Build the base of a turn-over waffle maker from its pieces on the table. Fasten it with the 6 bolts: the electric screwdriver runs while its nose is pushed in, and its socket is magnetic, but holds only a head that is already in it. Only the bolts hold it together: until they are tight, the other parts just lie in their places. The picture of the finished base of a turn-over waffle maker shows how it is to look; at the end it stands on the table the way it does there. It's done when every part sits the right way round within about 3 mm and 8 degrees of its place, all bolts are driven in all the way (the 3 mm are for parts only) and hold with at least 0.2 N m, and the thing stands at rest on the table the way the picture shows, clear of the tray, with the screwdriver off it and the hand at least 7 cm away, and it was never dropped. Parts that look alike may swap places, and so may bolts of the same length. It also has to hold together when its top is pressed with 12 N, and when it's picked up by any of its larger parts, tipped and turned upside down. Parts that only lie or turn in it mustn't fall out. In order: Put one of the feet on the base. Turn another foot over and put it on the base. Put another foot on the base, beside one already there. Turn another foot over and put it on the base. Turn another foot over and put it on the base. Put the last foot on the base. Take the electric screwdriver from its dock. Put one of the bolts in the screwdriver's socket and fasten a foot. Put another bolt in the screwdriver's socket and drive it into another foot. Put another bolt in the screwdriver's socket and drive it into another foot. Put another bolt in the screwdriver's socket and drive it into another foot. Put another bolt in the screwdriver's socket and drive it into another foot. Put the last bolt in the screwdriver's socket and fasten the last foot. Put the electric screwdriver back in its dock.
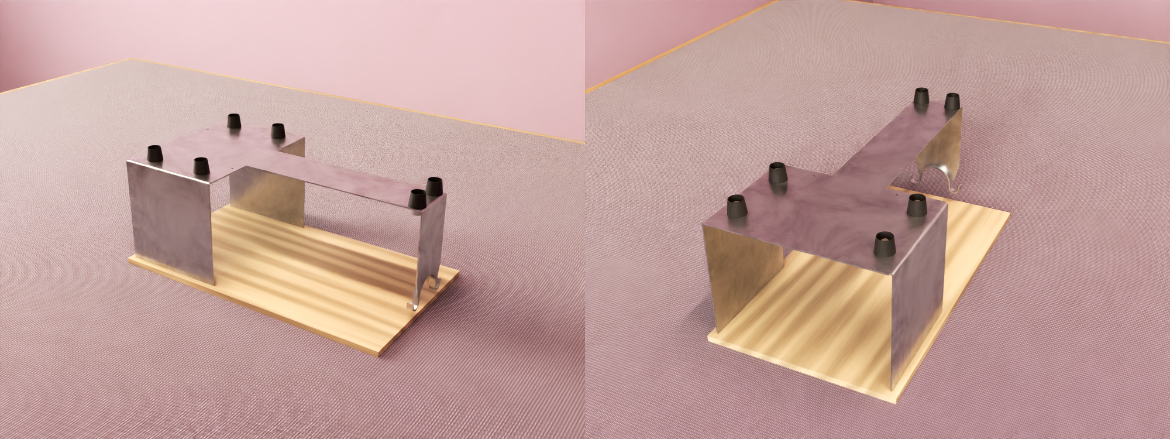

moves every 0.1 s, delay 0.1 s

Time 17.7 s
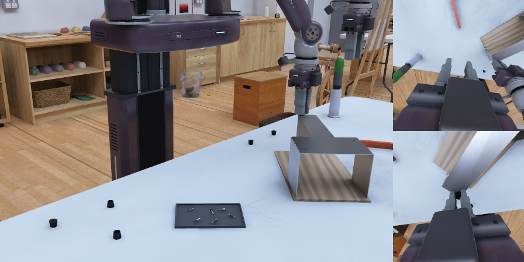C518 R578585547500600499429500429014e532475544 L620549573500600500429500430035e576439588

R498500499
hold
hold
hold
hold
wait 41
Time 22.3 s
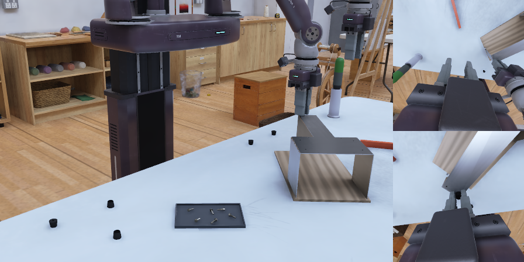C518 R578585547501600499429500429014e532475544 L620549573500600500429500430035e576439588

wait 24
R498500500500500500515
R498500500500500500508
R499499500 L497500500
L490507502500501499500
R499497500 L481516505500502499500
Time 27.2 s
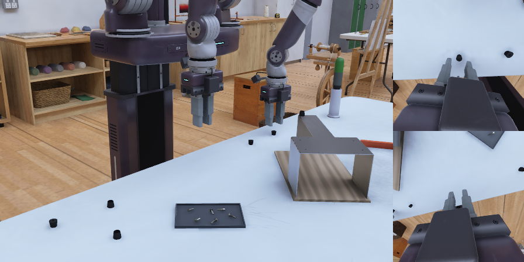C518 R502579498501600499421501439019e497452505 L567607590501600500414501450035e587484583

R489491450487503491500
R503488448482504488500
R517485449480504487500
R528482452480504486500
R536479463484503485500
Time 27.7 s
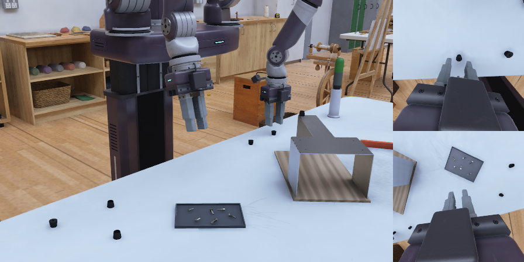C518 R502573472520594472417501444019e484450498 L567607590501600500414501449035e587484582

R540477477491502485500
R535480497505499483500e502491494
R528485514517496482500
R524488523525494482500e497493473
R523489529530492483500 Le498500502
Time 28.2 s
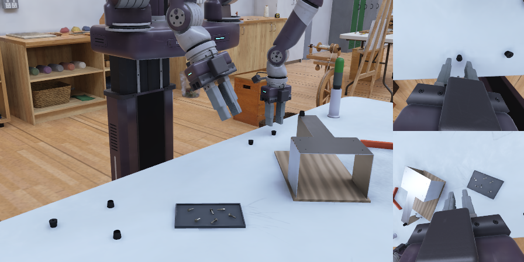C518 R520563468546586477421528445019e484447496 L567607590501600500414501450035e588484582

R523486533533491484500
R521486535533492485500
R521483534532492486500
R521482534531492486500
R521481532531492485500
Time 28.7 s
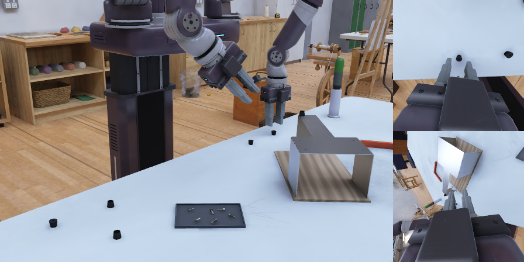C518 R533555485567567531442574466019e484449484 L567607590501600500414501450035e588484582

R521480531531492484500
R520479530530493485500
R520479529530493485500
R519481527528493485500
R515485522522495488500
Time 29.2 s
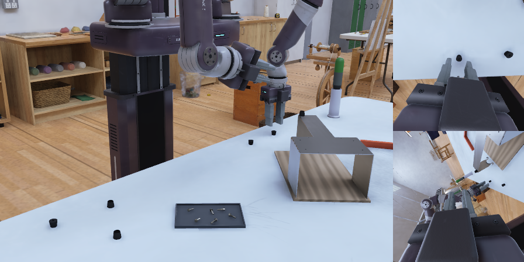C518 R544545501572521566467594507019e492464477 L567607590501600500414501450035e588484582

R509489515516497491500
R504494507
R500498502503499498500
hold
hold
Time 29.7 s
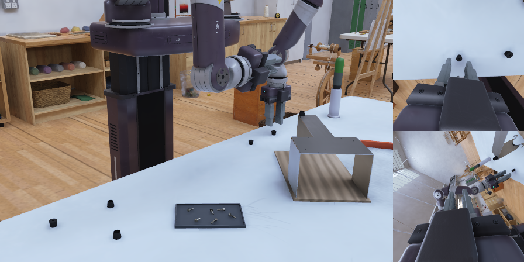C518 R548541506570500571475594524019e498474477 L567607590501600500414501450035e588484582

hold
hold
hold
R499499501
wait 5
L499505500
L499513498
L499514498
